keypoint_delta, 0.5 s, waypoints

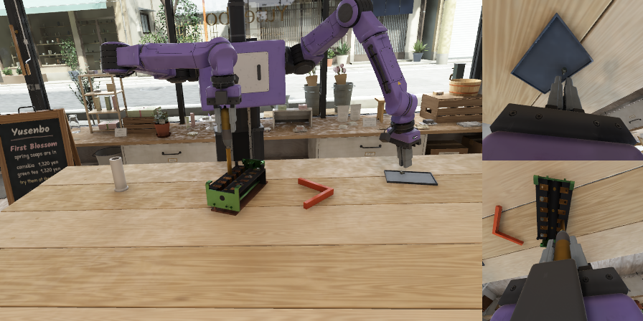R -58 253 970, 0 100 -1, -99 0 15, 30. L 530 430 1053, 21 98 7, -34 0 94, 8. Base. Camera 475, -2 35 94, 100 6 0

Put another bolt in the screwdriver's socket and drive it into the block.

R499497499471500505530500496 L500500499498500505501500497 B500500500
